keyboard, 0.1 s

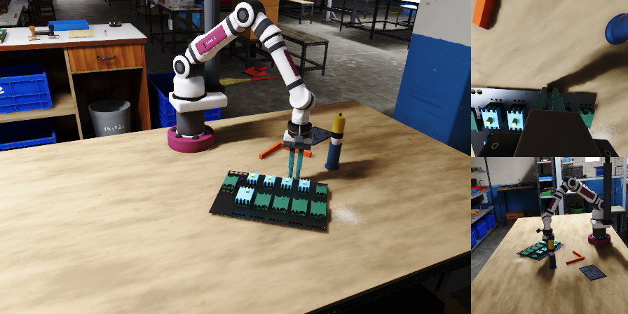R 196 598 1017, 0 100 -1, 97 0 -25, 10. Camera 621, 1 47 88, 100 -2 0

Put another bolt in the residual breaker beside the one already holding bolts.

> z11
